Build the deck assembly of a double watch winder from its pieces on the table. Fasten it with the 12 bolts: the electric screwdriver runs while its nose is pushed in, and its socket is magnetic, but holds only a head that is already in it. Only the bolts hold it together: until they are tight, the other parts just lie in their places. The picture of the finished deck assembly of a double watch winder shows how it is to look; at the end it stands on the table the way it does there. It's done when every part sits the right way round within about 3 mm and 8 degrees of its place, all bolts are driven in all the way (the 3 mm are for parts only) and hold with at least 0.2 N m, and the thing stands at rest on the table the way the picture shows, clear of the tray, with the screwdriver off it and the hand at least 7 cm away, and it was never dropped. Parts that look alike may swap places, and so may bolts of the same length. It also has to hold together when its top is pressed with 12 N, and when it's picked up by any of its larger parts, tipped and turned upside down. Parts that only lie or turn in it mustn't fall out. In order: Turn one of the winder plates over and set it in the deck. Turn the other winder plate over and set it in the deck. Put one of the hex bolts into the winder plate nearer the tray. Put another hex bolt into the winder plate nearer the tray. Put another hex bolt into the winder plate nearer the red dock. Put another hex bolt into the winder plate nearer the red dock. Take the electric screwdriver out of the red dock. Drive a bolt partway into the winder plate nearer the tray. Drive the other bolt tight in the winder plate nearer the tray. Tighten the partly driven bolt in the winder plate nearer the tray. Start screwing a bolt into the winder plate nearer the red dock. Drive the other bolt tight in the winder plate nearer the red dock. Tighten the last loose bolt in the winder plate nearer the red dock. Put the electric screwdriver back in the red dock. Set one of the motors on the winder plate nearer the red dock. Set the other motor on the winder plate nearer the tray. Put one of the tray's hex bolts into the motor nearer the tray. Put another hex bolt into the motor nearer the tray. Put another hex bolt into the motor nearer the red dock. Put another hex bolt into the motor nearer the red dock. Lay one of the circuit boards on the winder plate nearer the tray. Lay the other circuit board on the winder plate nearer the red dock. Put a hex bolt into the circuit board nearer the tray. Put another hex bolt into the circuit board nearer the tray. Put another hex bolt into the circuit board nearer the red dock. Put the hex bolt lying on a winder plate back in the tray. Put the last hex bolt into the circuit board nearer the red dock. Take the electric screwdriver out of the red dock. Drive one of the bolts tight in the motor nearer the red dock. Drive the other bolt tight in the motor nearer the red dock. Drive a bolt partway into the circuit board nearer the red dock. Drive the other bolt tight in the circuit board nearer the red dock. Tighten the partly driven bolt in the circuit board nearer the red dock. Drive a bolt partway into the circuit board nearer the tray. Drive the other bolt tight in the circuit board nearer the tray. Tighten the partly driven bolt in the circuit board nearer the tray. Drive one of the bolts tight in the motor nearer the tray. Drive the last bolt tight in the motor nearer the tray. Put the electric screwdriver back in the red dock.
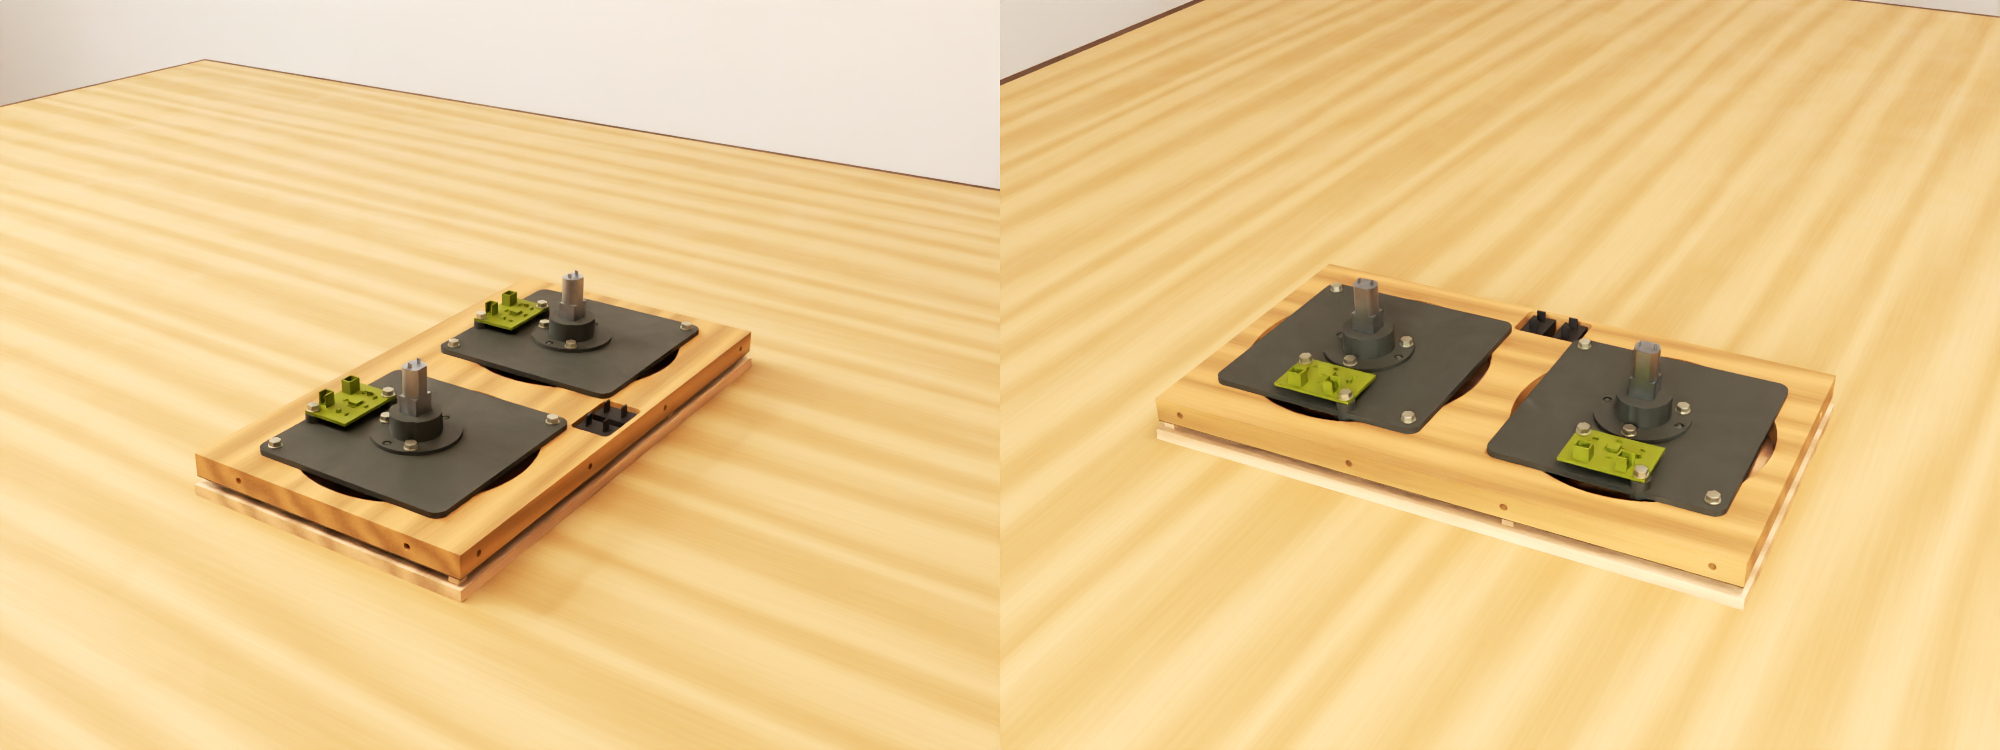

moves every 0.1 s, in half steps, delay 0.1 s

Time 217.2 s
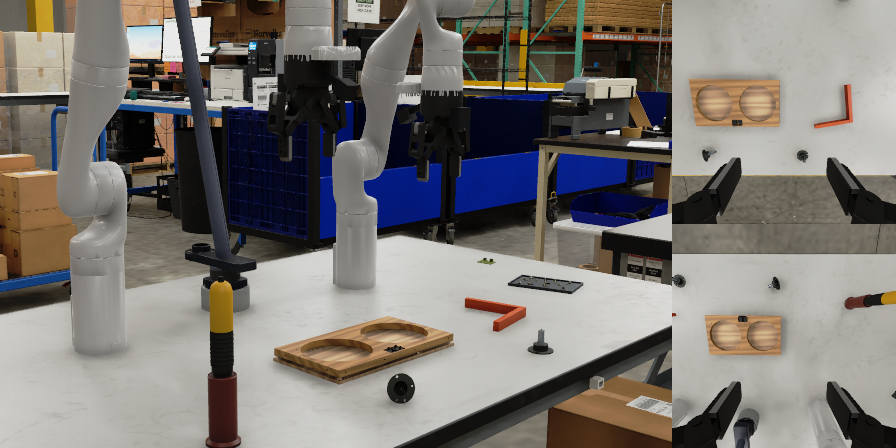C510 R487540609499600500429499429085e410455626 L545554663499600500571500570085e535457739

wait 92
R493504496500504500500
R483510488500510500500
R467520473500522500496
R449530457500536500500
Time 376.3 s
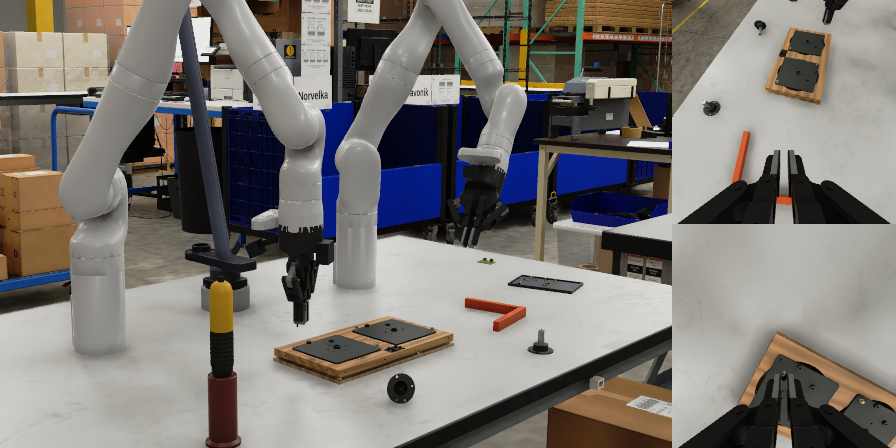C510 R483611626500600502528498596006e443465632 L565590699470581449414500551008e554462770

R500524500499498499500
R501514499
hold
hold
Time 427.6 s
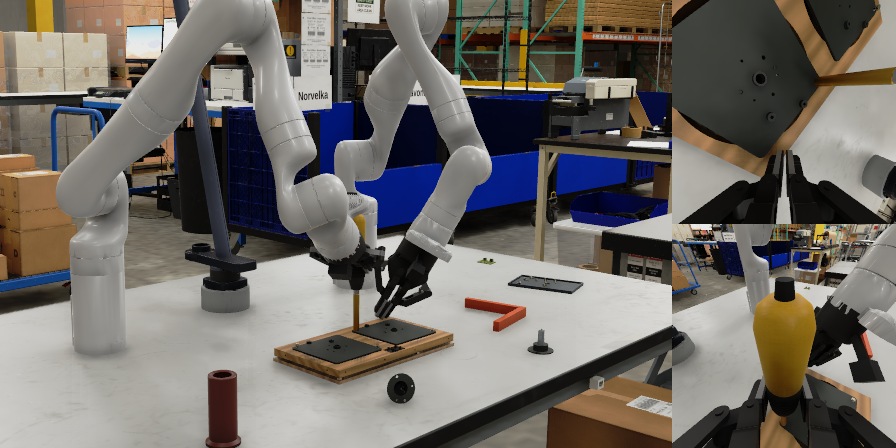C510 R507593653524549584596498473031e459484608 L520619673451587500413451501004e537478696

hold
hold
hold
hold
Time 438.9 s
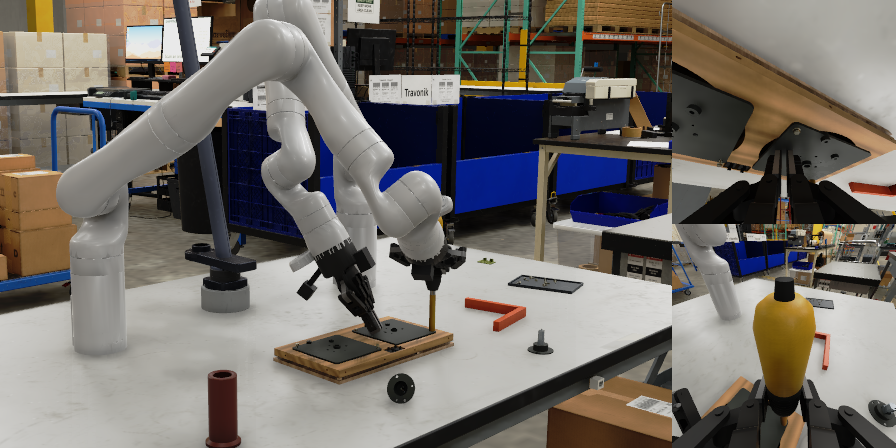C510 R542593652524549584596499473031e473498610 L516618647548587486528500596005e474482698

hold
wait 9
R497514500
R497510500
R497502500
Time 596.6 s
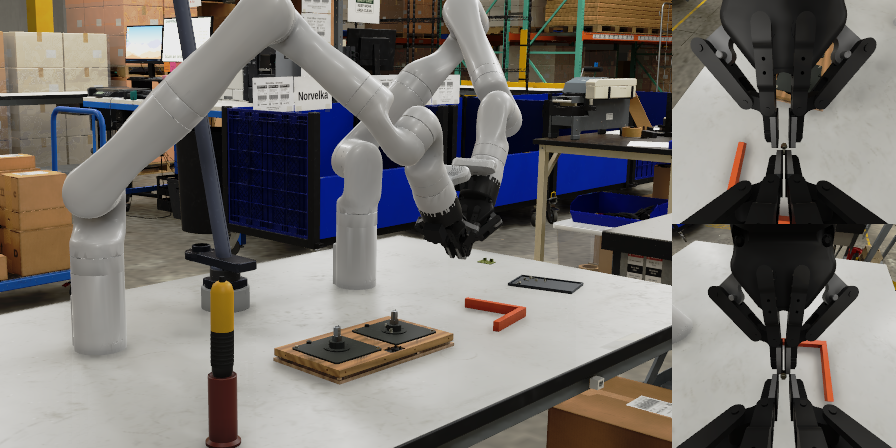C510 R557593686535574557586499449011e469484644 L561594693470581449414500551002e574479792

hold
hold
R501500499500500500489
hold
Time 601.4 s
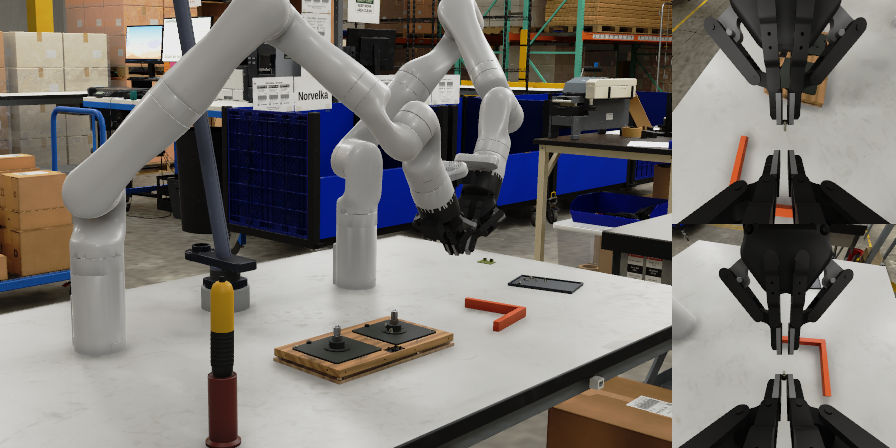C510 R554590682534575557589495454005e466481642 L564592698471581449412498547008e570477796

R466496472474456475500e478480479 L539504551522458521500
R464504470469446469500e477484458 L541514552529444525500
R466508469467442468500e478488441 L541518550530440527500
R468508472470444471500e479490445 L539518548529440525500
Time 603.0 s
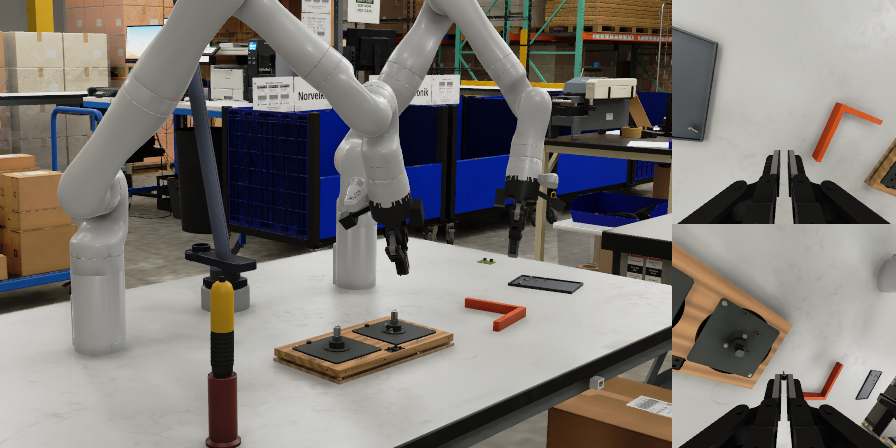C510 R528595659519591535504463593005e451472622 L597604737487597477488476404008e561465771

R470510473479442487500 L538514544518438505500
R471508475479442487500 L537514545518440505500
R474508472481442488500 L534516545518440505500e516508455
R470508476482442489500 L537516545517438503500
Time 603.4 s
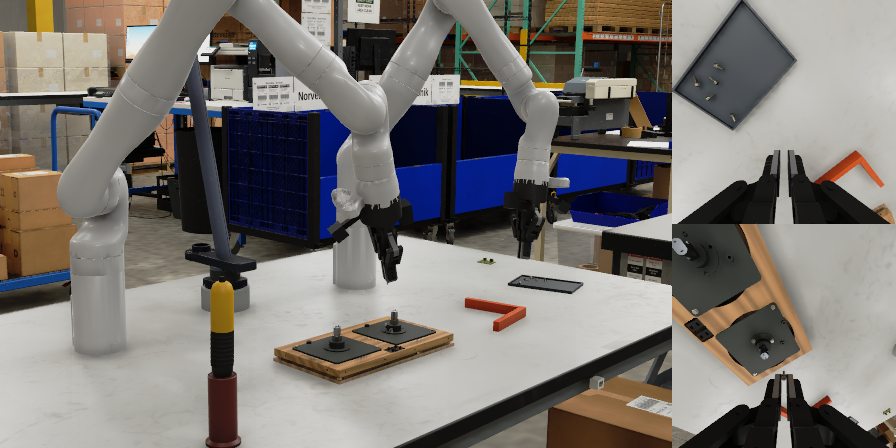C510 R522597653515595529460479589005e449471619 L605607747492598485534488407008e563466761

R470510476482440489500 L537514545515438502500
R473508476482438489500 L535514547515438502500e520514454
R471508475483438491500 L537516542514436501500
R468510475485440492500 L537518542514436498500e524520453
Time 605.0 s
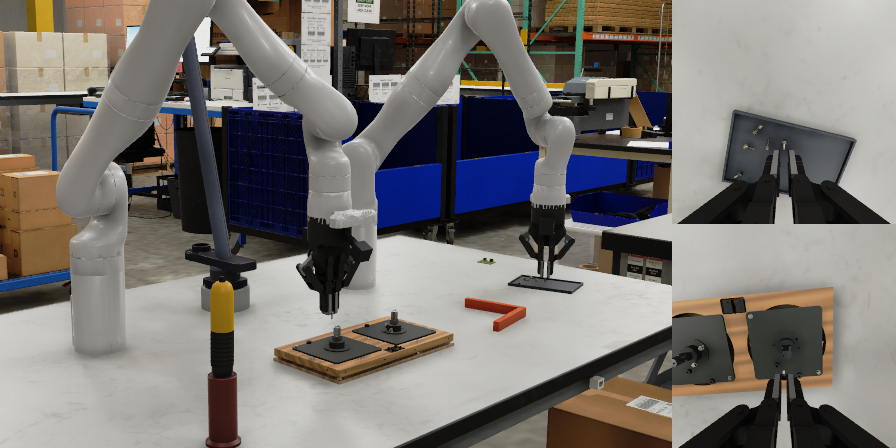C510 R495608631499600500427500432005e443474603 L621621766500600501596500471008e578478746

R496542498499494501500
R499528499
R500516500
R501508501
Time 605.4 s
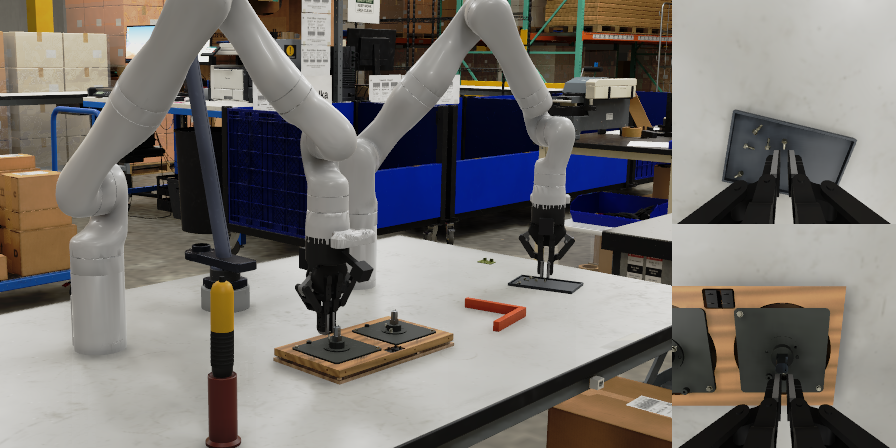C510 R494615631499600500429499430005e448478603 L621621766500600501596500471008e578478746

hold
hold
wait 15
L501500501
R500504503 L501502504
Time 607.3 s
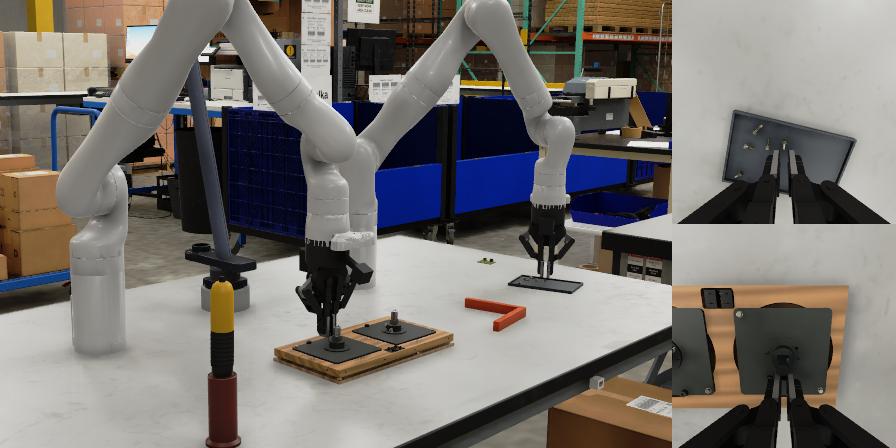C510 R494615631499600500428499430005e448478603 L621621766500600500596500471008e578478746

R500506503 L501504510500502500492
R500508503 L498506515500506500500
L498508518500506500500
R500504500 L500510511
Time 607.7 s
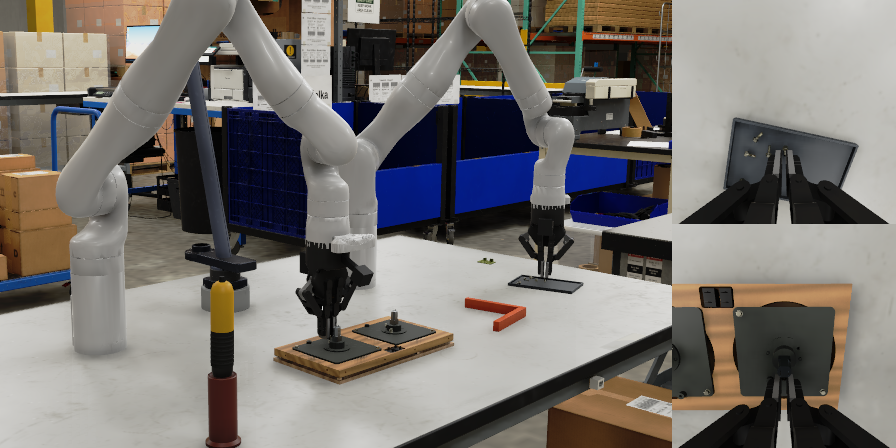C510 R495616632499600500428499430005e449478603 L621622769500600501595500469000e579478748

R500502500 L503510503
R499504501 L506506497
L506504495
R500504500 L506504492
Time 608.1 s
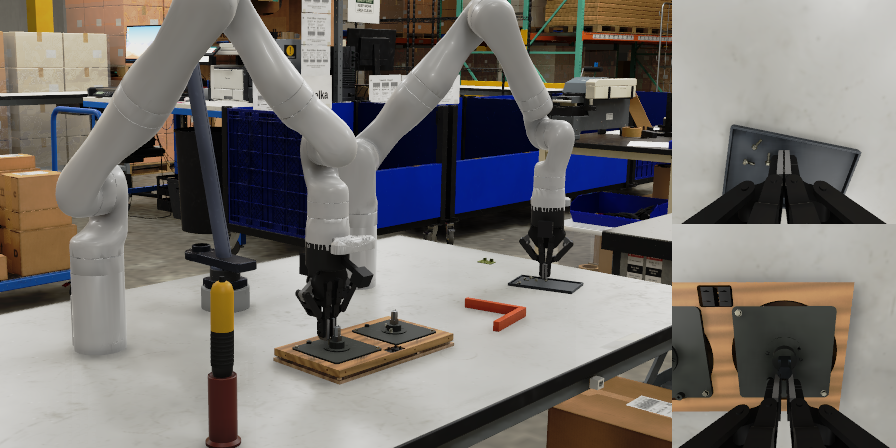C510 R494617632499600500428499430005e449479603 L622623769500600501595500468000e581479748

L502502493500502500500
L499496493500504500500
R500500500 L498492489500508500514
L498488486500512500509
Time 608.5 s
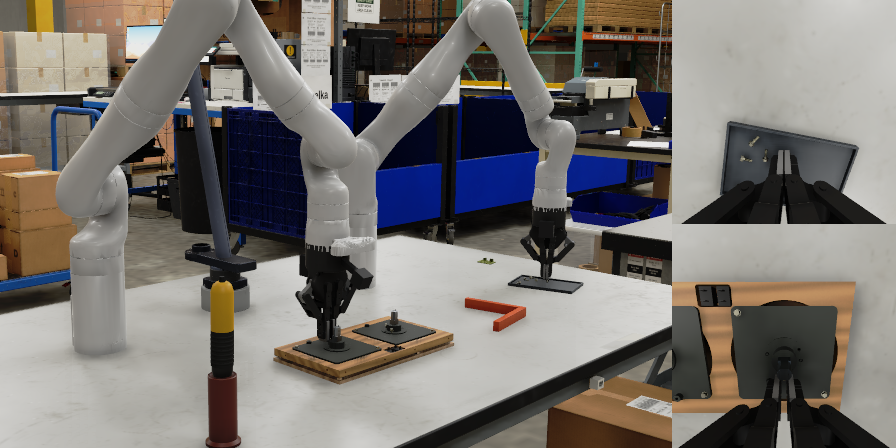C510 R494617632499600500428499430005e450479603 L622622767500600501594500465000e580479747

L496490484500512500500
L496496487500508500500
L499500493500504500500
hold
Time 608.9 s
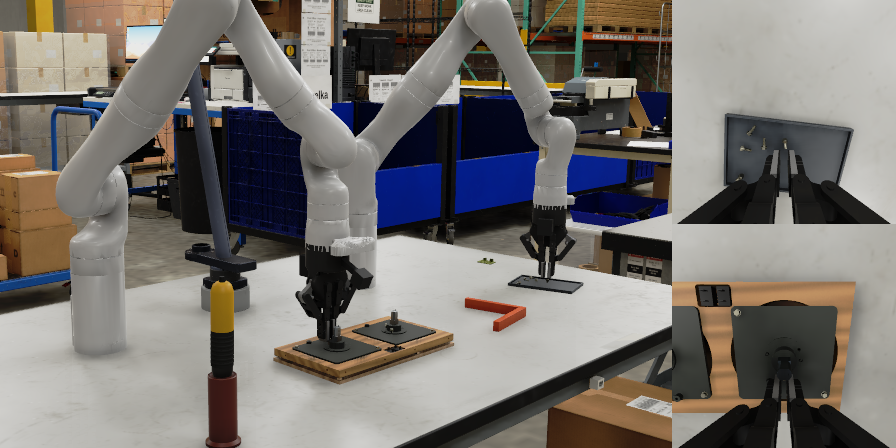C510 R494617632499600500428499430005e450479603 L621621764500600501591500459008e578477746

hold
hold
hold
hold
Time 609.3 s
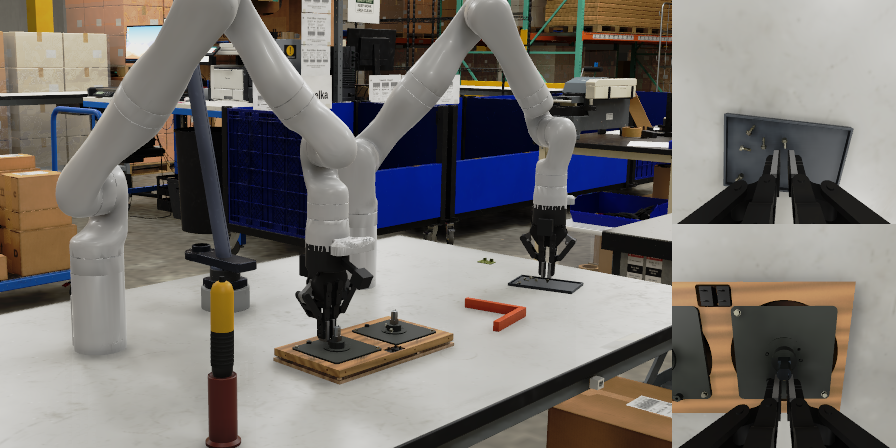C510 R494617632499600500428499430005e450479603 L621621764500600501591500460008e578477747

hold
hold
hold
hold
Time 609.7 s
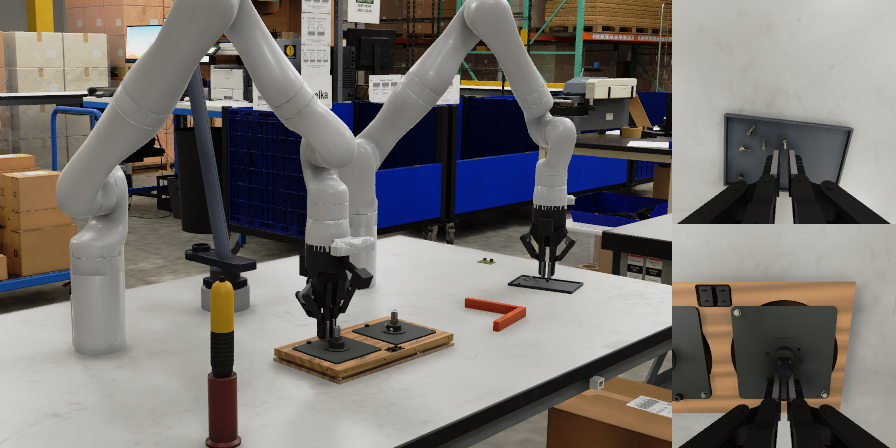C510 R494617632499600500428499430005e450479603 L621621764500600501591500460008e578477747

hold
hold
hold
hold
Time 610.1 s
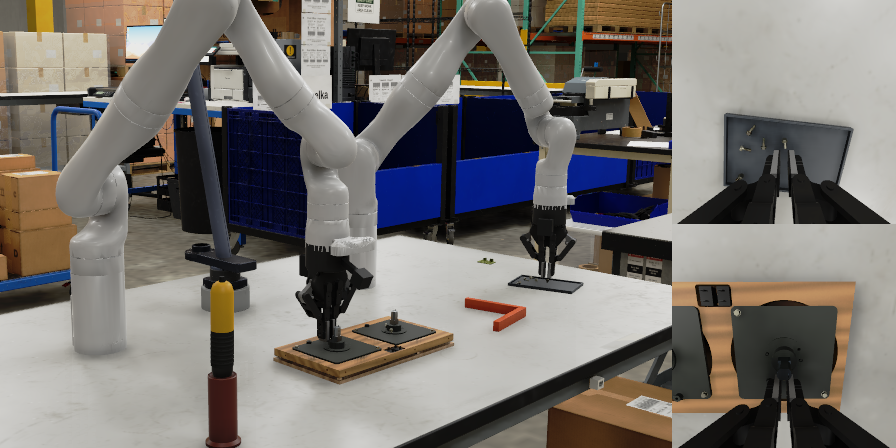C510 R494617632499600500428499430005e450479603 L621621764500600501591500460008e578477747

hold
hold
hold
hold
hold
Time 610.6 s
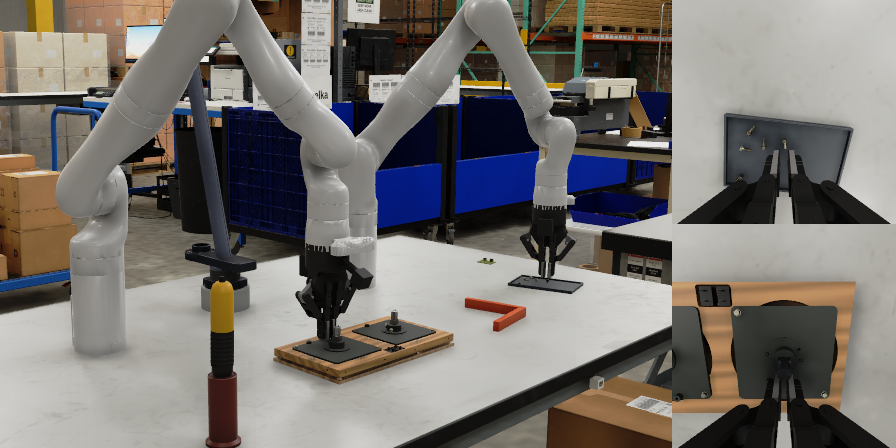C510 R494617632499600500428499430005e450479603 L621621764500600501591500460008e578477747

R500502500 L500502500500496500500
L501506499500490500500
L501512499500488500500
R500502500 L503516500500488500500
L501514501
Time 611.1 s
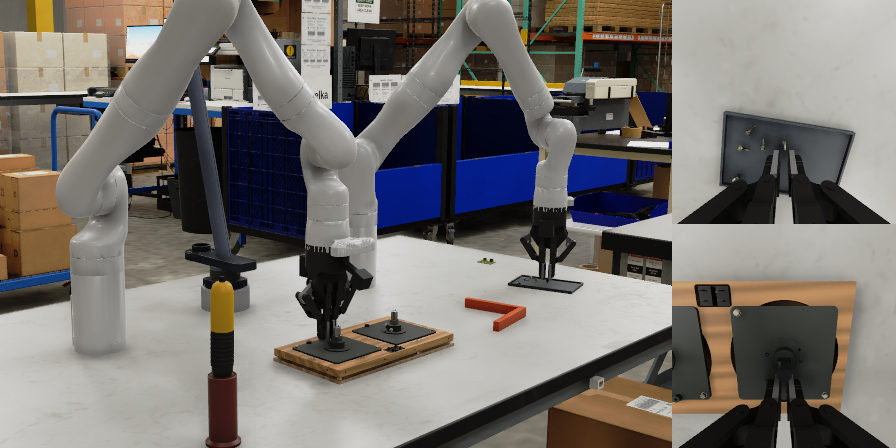C510 R494618632499600500428499430005e450479603 L621623764500600501594500466008e580479746

L501510499
L500506497
L499506499
hold
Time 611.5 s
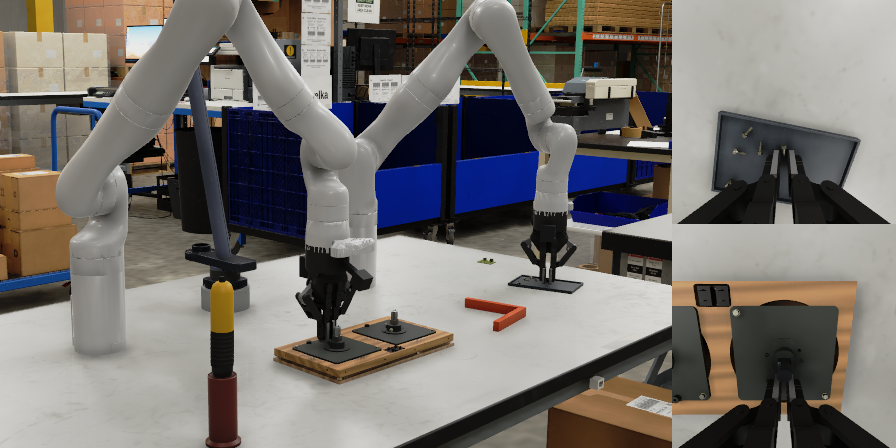C510 R494618632499600500428499430005e450479603 L622625764500600501595500468008e581480746

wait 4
R500500500500500500514
R500500500500500500505
hold
hold
hold
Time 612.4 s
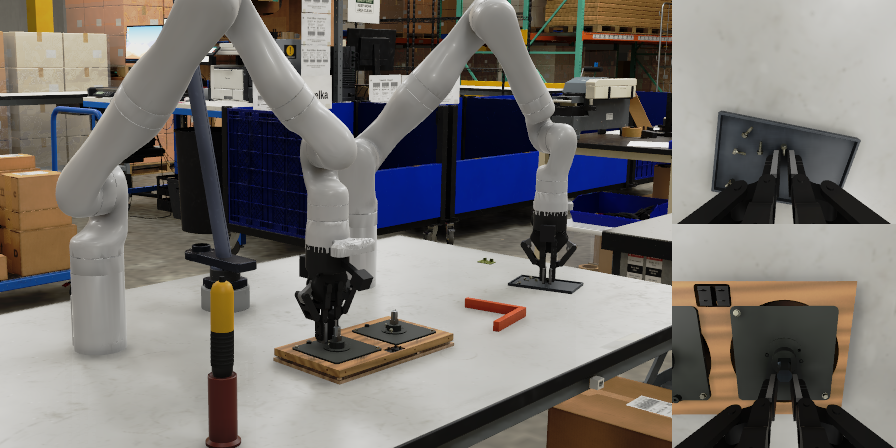C510 R494618632499600500428499430011e450479603 L622625764500600501595500468008e581480746

R500498500
R499494499
R500484500
R500472500
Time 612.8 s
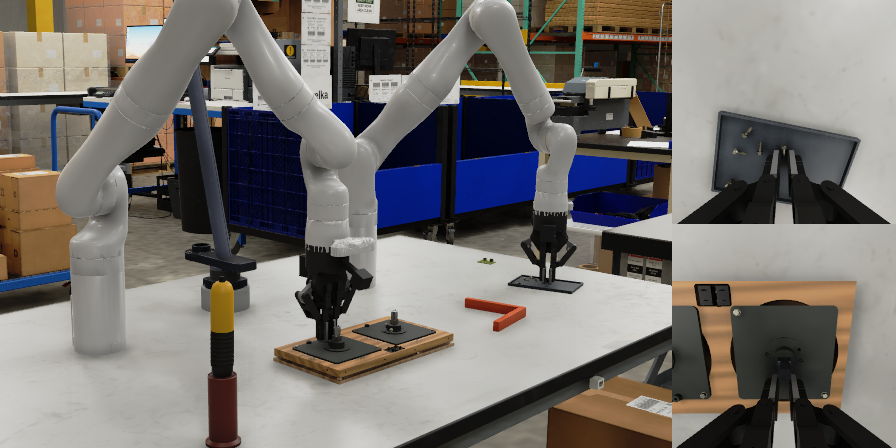C510 R494617632499600500428499430011e449478603 L622625764500600501595500468008e581480746

R500460500
R499452499 L499504499500500500495
R500458500
R501470499500500500500 L499504499500500500495
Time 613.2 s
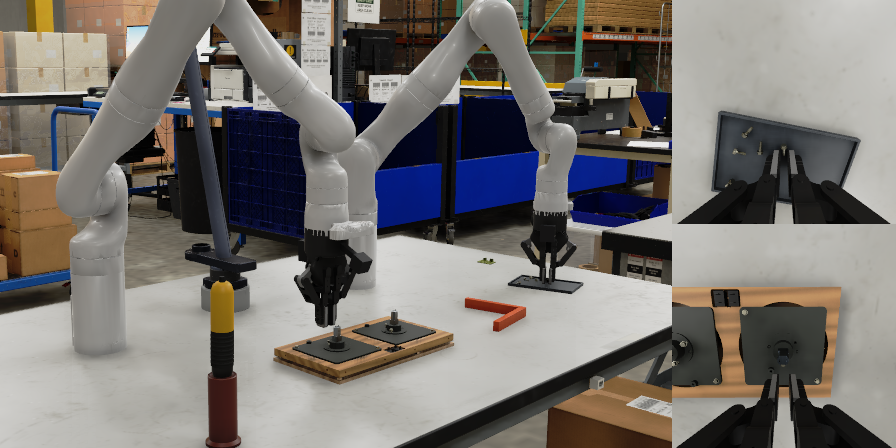C510 R494608632499600500428499430011e443474604 L622625764500600501595500468002e581480746

R500486500
hold
hold
hold
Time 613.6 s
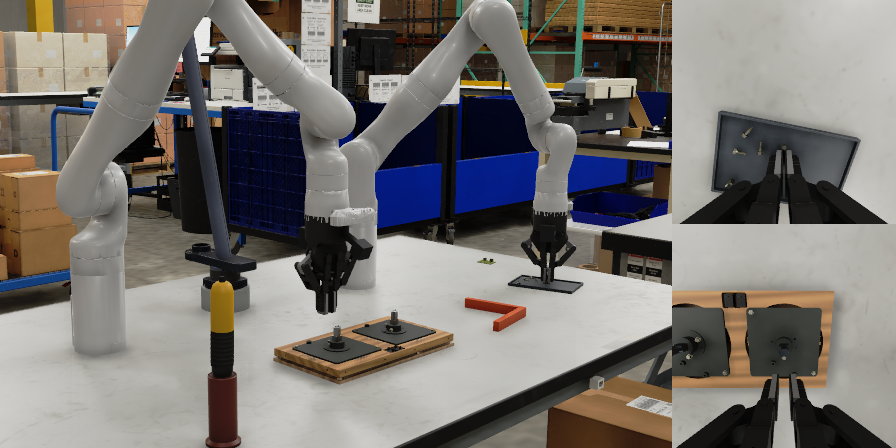C510 R494605632499600500429499430011e441473604 L622625764500600501595500468002e581480745

hold
hold
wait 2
R503500503501508499500 L500500500
R507498507503520497500 L500496500
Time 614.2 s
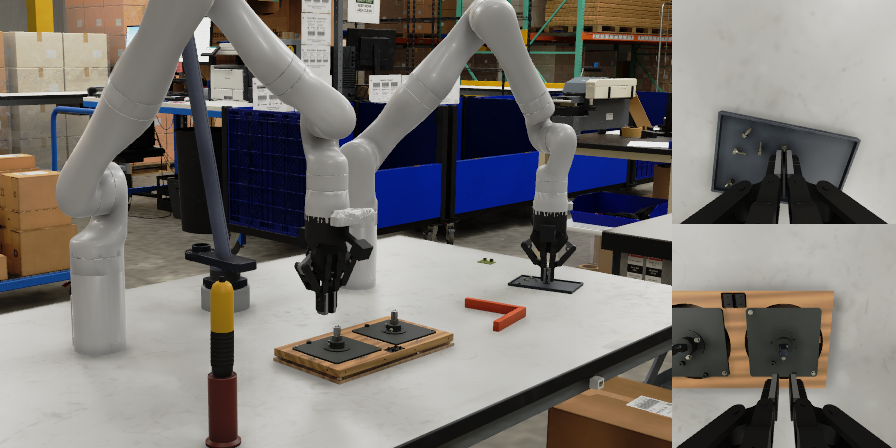C510 R495605632499600500427500432011e442473604 L622625764500600501595500468002e581480745

R516494515506536497500 L499482499499502501500
R529490522509554497500 L497466494499508501500
R534488525511566498500 L491458487497518500500
R532490525513570499500 L477462472494536503500
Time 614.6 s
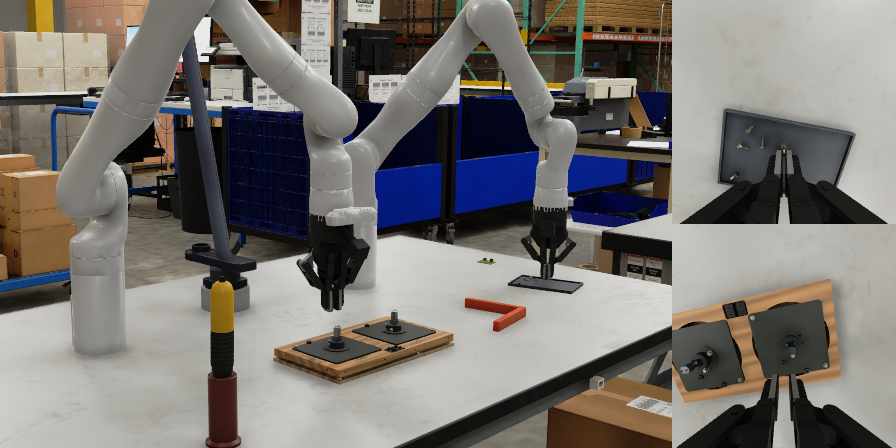C510 R499604635502600504410503457011e442472607 L621620763500600500593500464002e576476746

R532490528514568501500 L466466461490550504500
R532488528514568501500 L461472455489560502500
R530488527513566502500 L461474452487564501500
R530488524514564503500 L459476448486566502500e470478539
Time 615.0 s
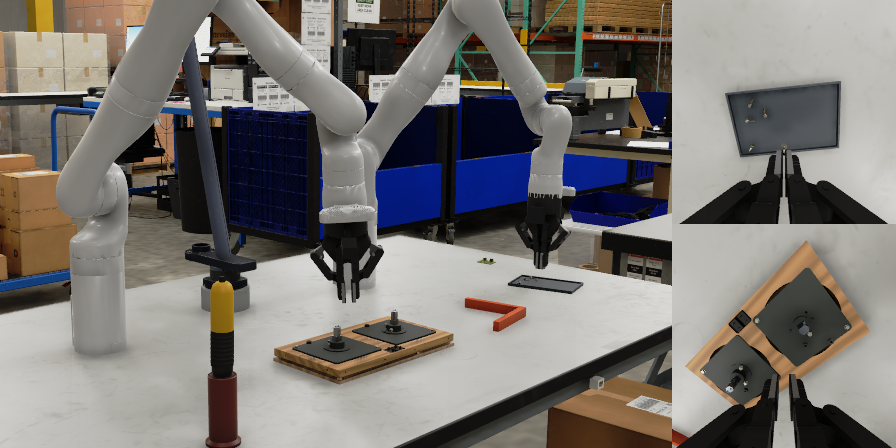C510 R506601641505599512400504508011e444471611 L614613755497600493572498431002e569470751

R529488525515564505500 L459478450484566501500e474480551
R530490524515564505500 L459478450485564498500
R529490525515562505500 L459480450483564497500e479486545
R532490522517562506500 L458484452483564497500e485492555
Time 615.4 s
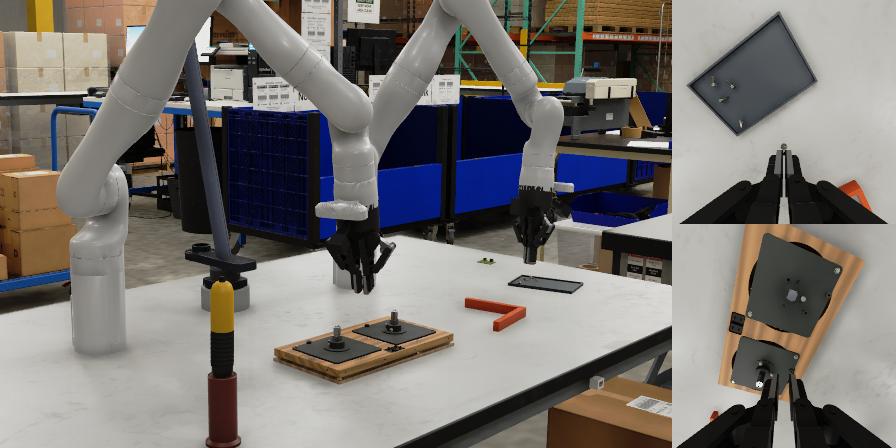C510 R513599646509598520416497554011e445471615 L604608744492599486531489406002e563466760

R530490524518560508500 L461484455482562495500
R529492522517560509500 L459484453480560494500
R529492525518560511500 L461482452479560492500
R529490525518558511500 L461484452479560492500
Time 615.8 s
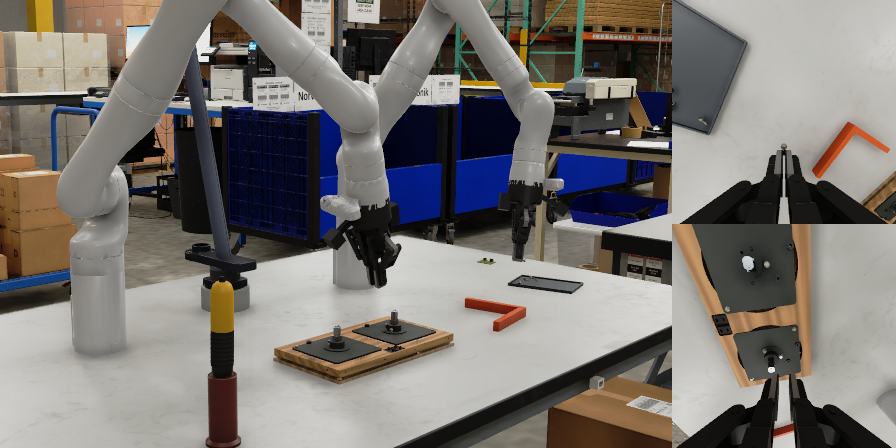C510 R519597651514595526449484584011e448471618 L595604734488597478484476404002e560464768

R527492524519558512500 L461486452481560491500
R529490525519558512500 L461488452479558489500
R529490525521556513500 L461488452478558488500
R530490524519556515500 L461486452478560488500e502506534
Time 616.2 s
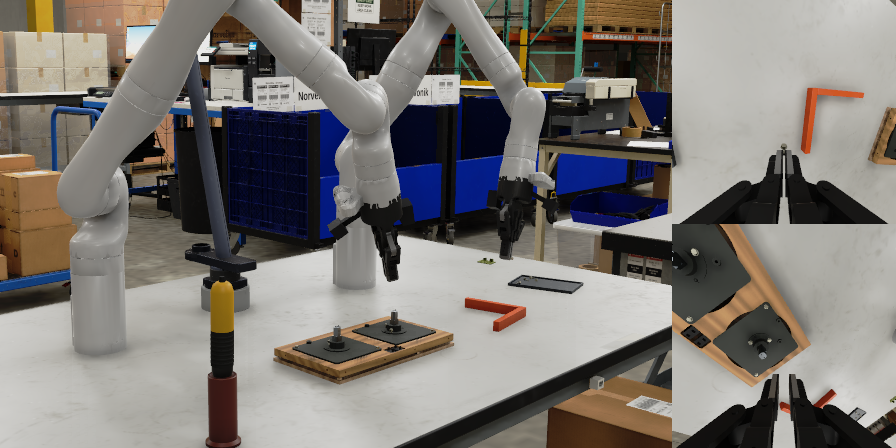C510 R525595656518593533491468594011e450472621 L587601723484594470443466425002e559464773

R529490522521558516500 L459484450476560486500
R527490524522558518500 L459484450475560485500
R529490522523560519500 L459484450474560483500
R530492527525560521500 L458486452474560481500
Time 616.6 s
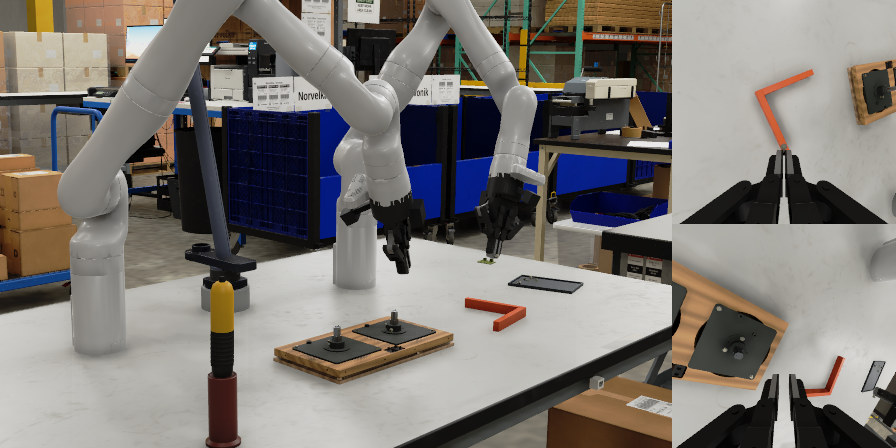C510 R532593661522589540542455579011e452473624 L577597712478590462411466471002e560466779

R530492527525558521500 L458488452472558479500
R532490525525558521500 L459490450471558478500
R530488527526556522500 L459492450471556478500
R530490527527556524500e515506522 L461492452472554479500
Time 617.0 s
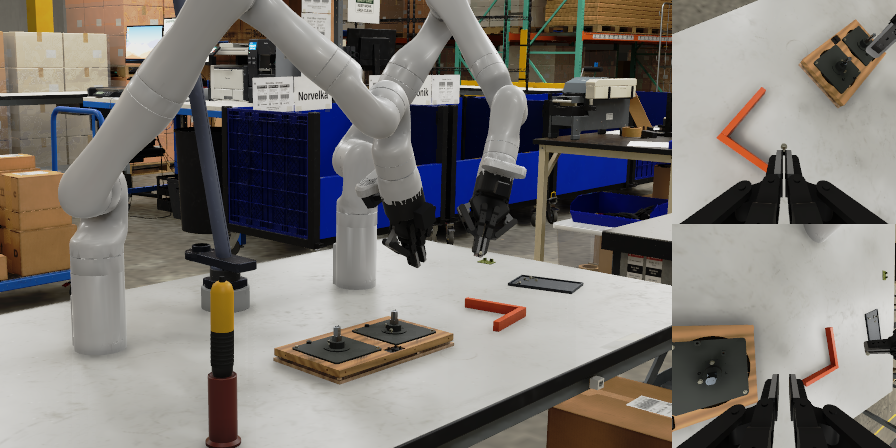C510 R538591666526586545574452548011e456474627 L569596703475586455403478513002e564470785

R530488527529556525500 L462494453472550479500
R532488528529556528500e517508533 L470494462478540482500
R533490527531558531500e521508552 L480494475486526488500
R536488530533560532500e523510563 L488496487492514494500
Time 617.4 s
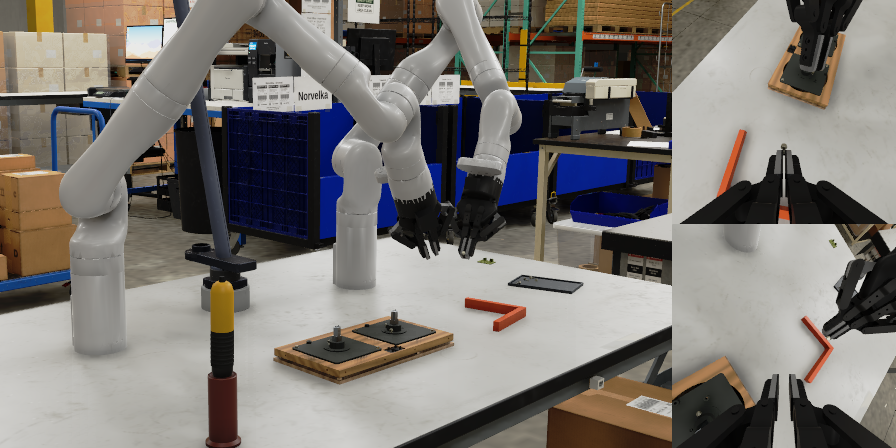C510 R545588673530580552594467496011e460476635 L562594693471581450412498548002e571475788

R536490530533560532500e523514566 L495500494496506498500
R536490530531554531500e523518563 L499500499
R532504528526542525500
R526516528518528516500
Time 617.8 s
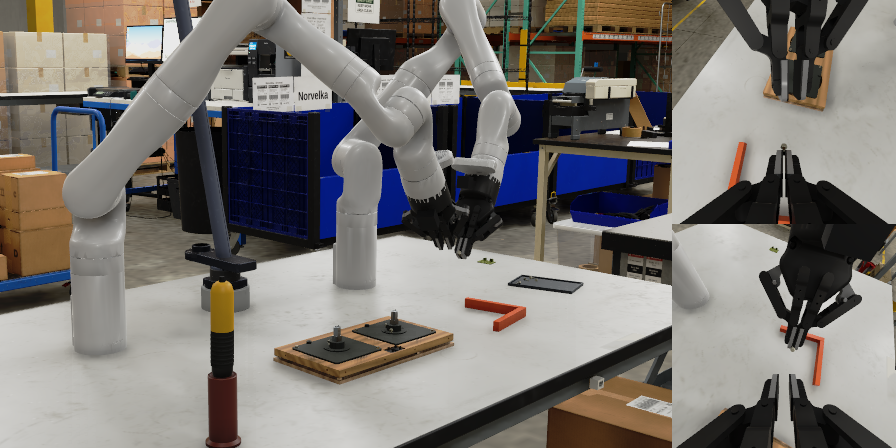C510 R552587679533576556590492457011e465480647 L561594693470581449414500550002e572476789

R519522526
R513520520501504501500
R508512512
R503506506
